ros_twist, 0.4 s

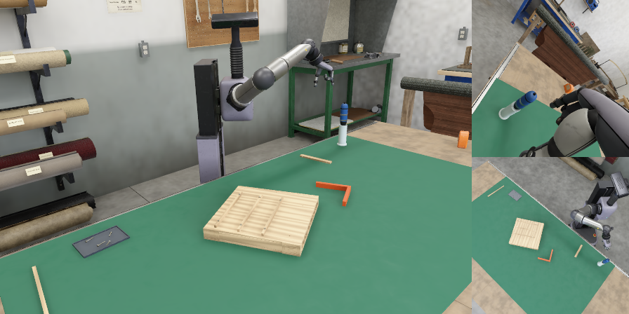R 472 -132 322, 0 0 -100, 94 35 0, 52, tips 13 -5 104, 13 82 106, 5 37 62, -9 34 56. Base. Camera 244 -1898 654, -11 92 -37, 99 10 -4

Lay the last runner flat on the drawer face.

twist: {linear: {x: 0.000, y: 0.000, z: 0.000}, angular: {x: 0.00, y: 0.00, z: 0.00}}
gripper: {position: 0.024}
thumb: {thumb_x: 0.000, thumb_y: 0.039, thumb_z: -0.028}
index: {index_x: 0.000, index_y: -0.036, index_z: -0.025}
middle: {middle_x: 0.000, middle_y: 0.000, middle_z: 0.000}
ring: {ring_x: 0.000, ring_y: 0.000, ring_z: 0.000}
cmd_vel: {linear: {x: 0.000, y: 0.000}, angular: {z: 0.000}}
